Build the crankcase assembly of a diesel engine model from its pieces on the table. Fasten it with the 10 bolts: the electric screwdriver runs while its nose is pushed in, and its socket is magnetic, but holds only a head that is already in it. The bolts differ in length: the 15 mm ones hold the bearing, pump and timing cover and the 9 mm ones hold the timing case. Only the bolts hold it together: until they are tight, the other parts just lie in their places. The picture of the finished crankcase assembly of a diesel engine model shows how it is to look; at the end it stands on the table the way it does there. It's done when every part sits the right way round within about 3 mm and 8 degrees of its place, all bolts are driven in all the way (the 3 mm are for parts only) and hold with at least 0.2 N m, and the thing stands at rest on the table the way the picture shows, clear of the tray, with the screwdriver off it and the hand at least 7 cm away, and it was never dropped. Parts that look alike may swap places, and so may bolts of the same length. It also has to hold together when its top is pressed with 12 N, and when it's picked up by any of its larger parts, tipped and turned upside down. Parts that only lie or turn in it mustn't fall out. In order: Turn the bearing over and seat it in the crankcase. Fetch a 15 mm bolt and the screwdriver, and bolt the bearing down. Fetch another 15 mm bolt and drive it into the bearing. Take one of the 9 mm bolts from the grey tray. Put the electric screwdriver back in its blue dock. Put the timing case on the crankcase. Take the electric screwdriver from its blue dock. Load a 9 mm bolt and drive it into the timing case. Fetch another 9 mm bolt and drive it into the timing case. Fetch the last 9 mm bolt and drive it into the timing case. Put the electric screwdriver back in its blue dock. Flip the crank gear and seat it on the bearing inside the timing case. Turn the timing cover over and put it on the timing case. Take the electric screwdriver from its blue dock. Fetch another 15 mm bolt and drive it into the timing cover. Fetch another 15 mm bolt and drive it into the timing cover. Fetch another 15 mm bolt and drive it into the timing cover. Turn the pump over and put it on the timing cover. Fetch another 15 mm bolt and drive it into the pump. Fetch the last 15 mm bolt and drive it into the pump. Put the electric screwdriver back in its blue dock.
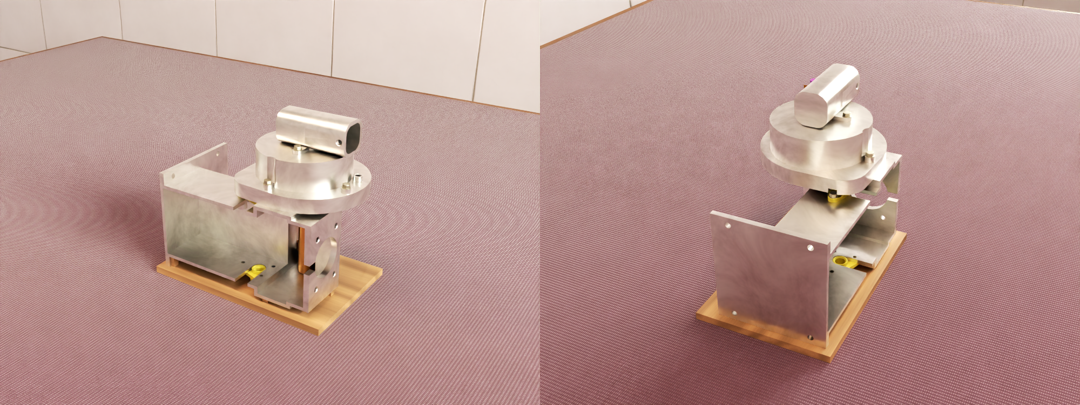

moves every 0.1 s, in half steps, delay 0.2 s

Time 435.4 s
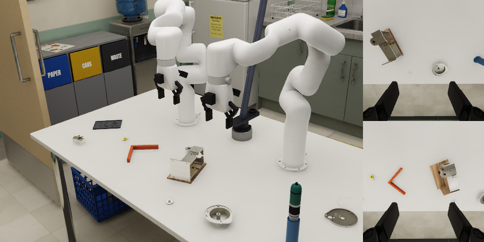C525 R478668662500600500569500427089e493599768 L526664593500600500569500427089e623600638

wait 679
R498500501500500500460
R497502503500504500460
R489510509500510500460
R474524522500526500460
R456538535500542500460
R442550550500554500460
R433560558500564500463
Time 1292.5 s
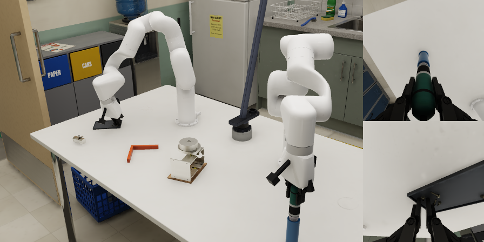C525 R403734758517594529414500551005e467604758 L578691516500600500452500588033e600603617

hold
hold
hold
hold
hold
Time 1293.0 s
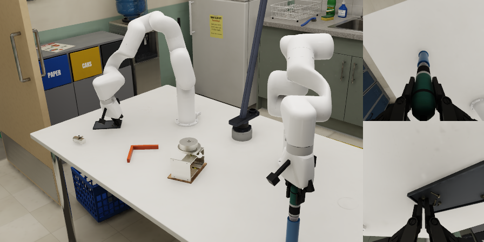C525 R403735758517594529414500551005e467604758 L578691516500600500452500588033e600603617

hold
hold
hold
hold
hold
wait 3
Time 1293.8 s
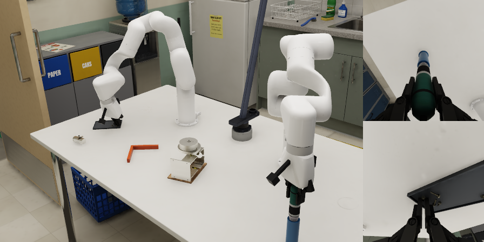C525 R403735758517594529414500551005e467604758 L578691516500600500452500588033e600603617

hold
hold
hold
hold
hold
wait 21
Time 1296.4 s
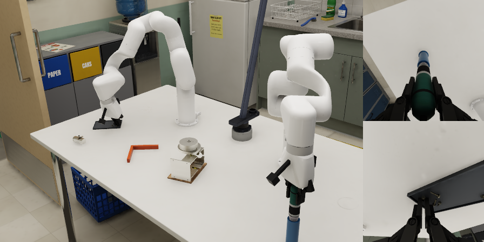C525 R403735758517594529414500551005e467604758 L578691516500600500452500588033e600603617

hold
R500502500
R501502502
hold
R501504502
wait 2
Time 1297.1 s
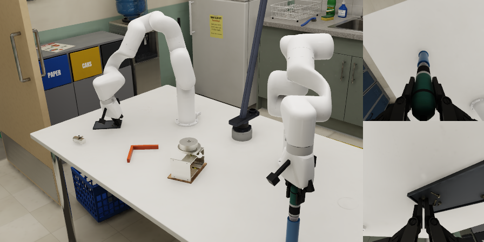C525 R403735758517594529414500551003e467604758 L578691516500600500452500588033e600603617

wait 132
R501502502 L500498500
R501500502 L500496500
R505490496499500498500 L500486500
R508476491496498495500 L500470500
R516466473489490491500 L500450500
R533468450480484486500 L499436498
R551472427472476479500 L499432498
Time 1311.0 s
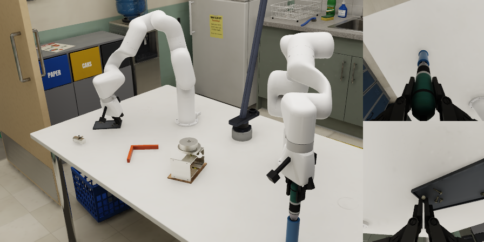C525 R406730754520595525412507547003e470603758 L578684516500600500452500588033e601602618

R557474416465472475500 L499430498
R565476410459470474500 L500432500
R565478410456470477500 L500434500
R568478407456470480500 L495436504
R565478410456472483500 L489444515
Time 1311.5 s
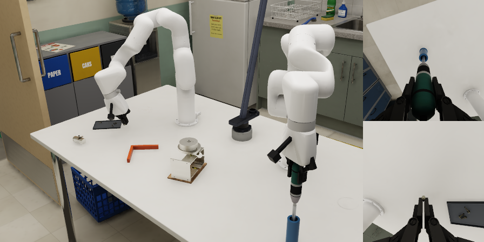C525 R421723732535594501407535515003e479600757 L578667516500600500452500588033e602602620

R566478406453470482500 L473456534
R563478408451472487500 L459470554
R566478408450472488500 L446486573
R566476408447474490500 L439490582
R565478410448476492500 L434492586
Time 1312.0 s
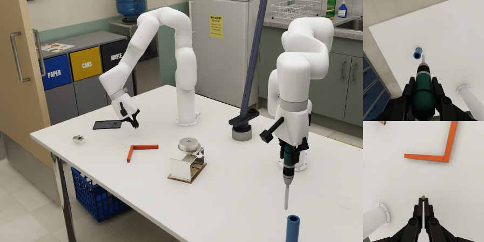C525 R436718710548585477412543479003e484599756 L570659526500600500452500588033e604600628

R563478408448478495500 L436494585
R565478407445478497500 L437494586
R566478408445480500500 L437494589
R563478411446484502500 L440494586
R562478410447486503500 L437492586
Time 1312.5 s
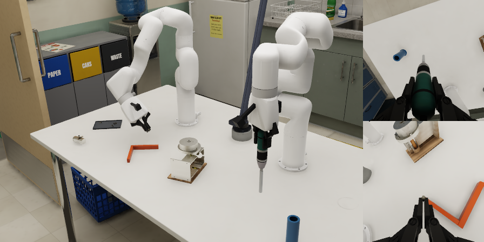C525 R454712684558565450423524441003e486599755 L552658551500600500452500588033e609598640

R557482416451488505500 L435492587
R552490429461492504500 L437492583
R542502448474496501500 L437494583
R534510463487498500500 L434492586
R519510479496500501495 L435492587
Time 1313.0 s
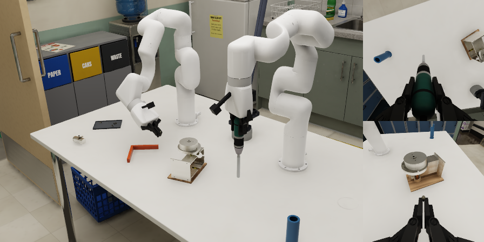C525 R467709666561548437428501431005e483600751 L536656574500600500452500588033e613599647

R512506490 L438494585
L438494585
L434492586
L434492586
L435492587
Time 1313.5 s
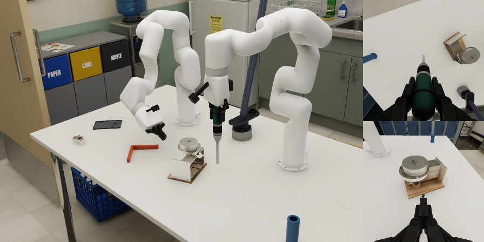C525 R469710664561548436428500431000e482600750 L521655594500600500452500588033e612599649

L438494585
L437492586
L437494586500502500500
L436494585
L435494587
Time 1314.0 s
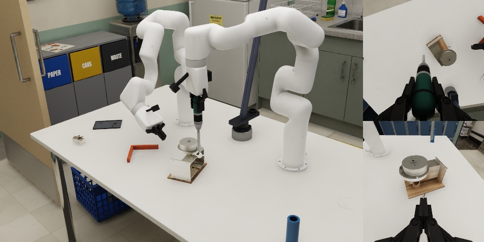C525 R469710664561548436428500431000e482600750 L503654619500600500453500588033e607598646

L438492585
L437492586
L435494587
L438494585
L435494587
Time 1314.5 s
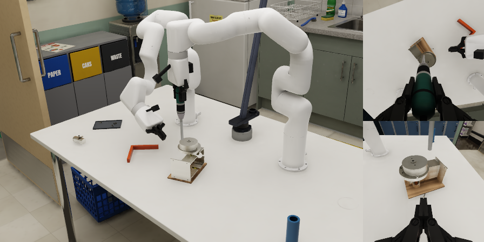C525 R469710664561548436428500431000e482600750 L488652639500600500453500588033e594600640

L438496585
L446502573
L461508555
L473514536
L486512515
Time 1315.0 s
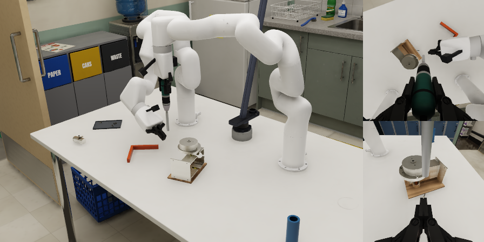C525 R469710664561548436428500431000e482600750 L474653660500600500453500588033e576606638

L495508504
L498504501
L500500500
hold
hold
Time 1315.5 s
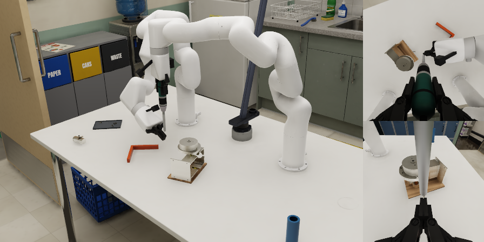C525 R469710664561548436428500431000e482600750 L472655662500600500453500588033e575607638

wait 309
L502498499
R497498503 L506496495
R492496507 L517492483
R489496512500502500514 L531486465
R495508507501502502512 L548480448
R506528495 L561478436
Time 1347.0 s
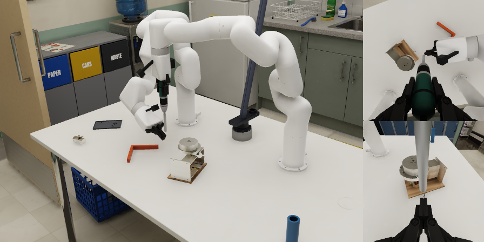C525 R468710665561548436428500431000e482600751 L474654659500600500453500588033e579605638

R523550478504502502500 L566474433
R532568464505504503500 L571474426
R538572459504504505500e443526462 L569474427
R538570459504504505500 L571474426
R532554467504504505500 L571474426
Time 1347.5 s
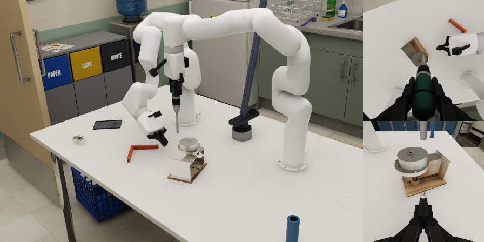C525 R474723660558551437426500432013e472604744 L492648640500600500453500588033e598599643

R524536476 L571472426
R514518485 L561476436
R506508492 L548480448
L531488468500500497500
L515494484
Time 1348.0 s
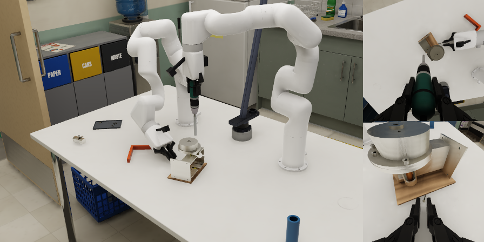C525 R479732654557553437425500433012e465609738 L509643623500600500453500588033e610599649

R500500500 L505496496
hold
hold
L500498500
hold
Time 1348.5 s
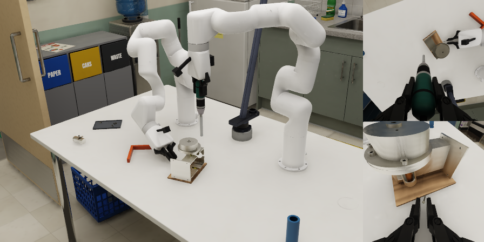C525 R479732654556553437425500434012e465609738 L511642621500600500453500588033e611599649

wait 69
R502500499
R505502496
R508506491
R511510488500498500500
R512512487
R512510490
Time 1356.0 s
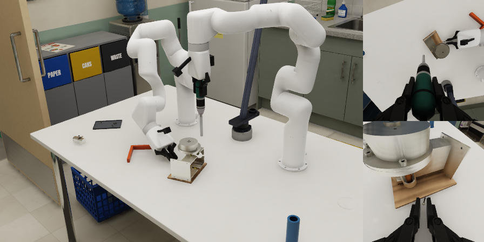C525 R480733652557553437426500433012e464610737 L511642621500600500453500588033e611599649

R508506491
R503504495
R502504496
hold
hold
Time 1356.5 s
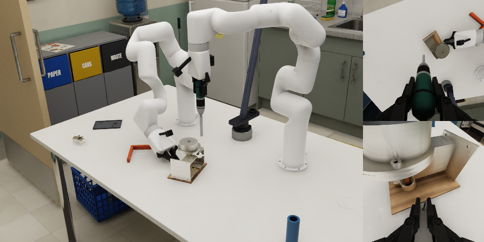C525 R482735650557553437426500433012e463611735 L511642621500600500453500588033e611599649

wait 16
R501502502500500500494
R501502502500500500494
R501502502500500500488
hold
hold
hold
hold
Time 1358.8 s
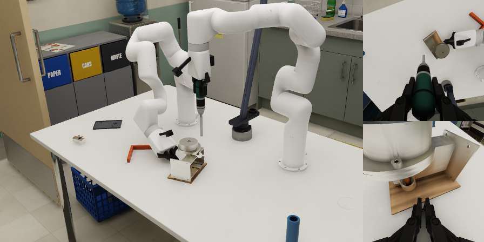C525 R482735650557553437426500433006e463611735 L511642621500600500453500588033e611599649

hold
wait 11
R497500500
R491496505
R479492510
R466492516
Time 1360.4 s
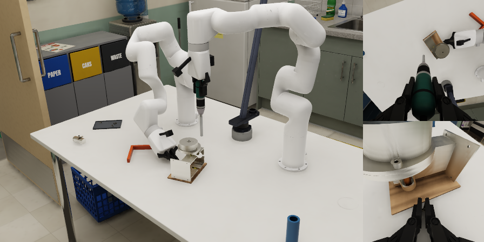C525 R482735651557553437426500433006e463611735 L511642621501600500453500588033e611599649

R456496519
R447500524
R444500524
R449502523
R460504518
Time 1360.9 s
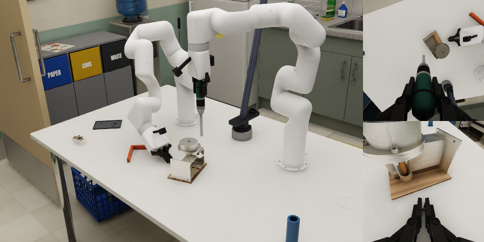C525 R471734655557553437426500433006e462610739 L511642621500600500453500588033e611599649

R474506512
R482506507
hold
R500502500
R500502500
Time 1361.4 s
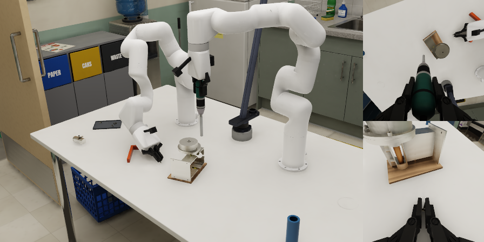C525 R464735659557553437426500433006e459611740 L511642621500600500453500588033e611599649

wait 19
R500502500500500500515
R500502500500500500506
hold
hold
hold
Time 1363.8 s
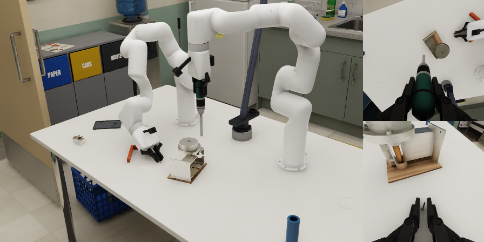C525 R463735659557553437426500433018e459612740 L511642621500600500453500588033e611599649

hold
hold
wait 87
R500498500
R498492501503500500500
R497480503506504498500
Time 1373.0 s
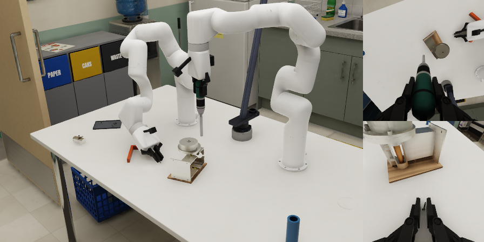C525 R464735659557553437426500433012e459611740 L511642621500600500453500588033e611599649

R495472504515510493497
R497472503531524484500
R497478500547538475500
R503488497559550467500
R502494496566558467500
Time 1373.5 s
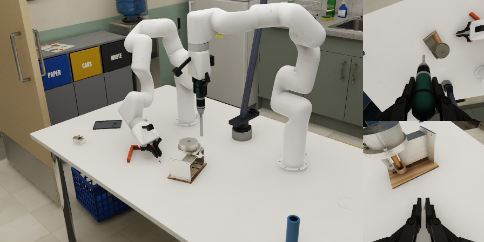C525 R463729660552561441416527453008e468606742 L511642621501600500453500588033e611599649

R503494495566562467500
R502496496566568469500
R502496496563570472500
R505496493558572476500
R503500495555574479500
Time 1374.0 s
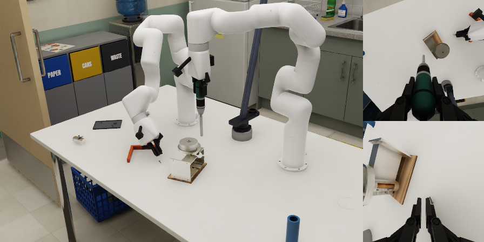C525 R463727659541578454424558530008e478603743 L511642621501600500453500588033e611599649

R506500495551576480500
R502500496547576484500
R503500495546578486500
R503502495543578489500
R503500495540580492500e525500489
